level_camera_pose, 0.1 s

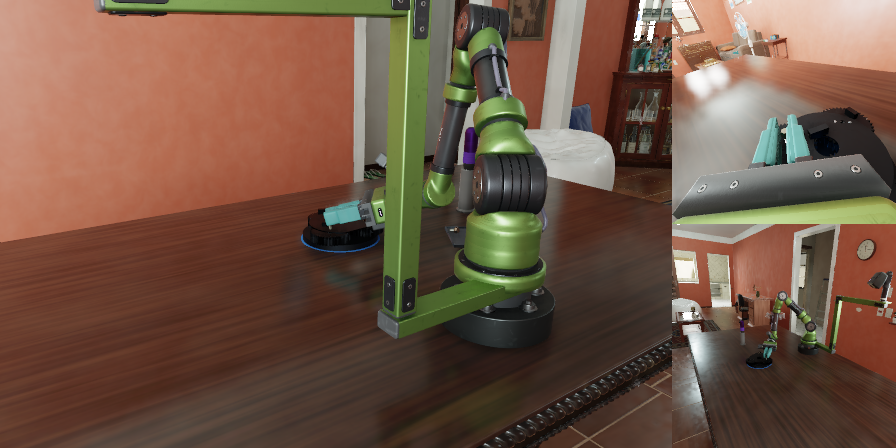R -12 349 1056, -95 27 15, 15 -3 99, 13. Camera 1175, 0 33 94, 100 0 0
R497587514405527515515497599013

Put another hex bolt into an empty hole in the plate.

R497587513405527515515497599000
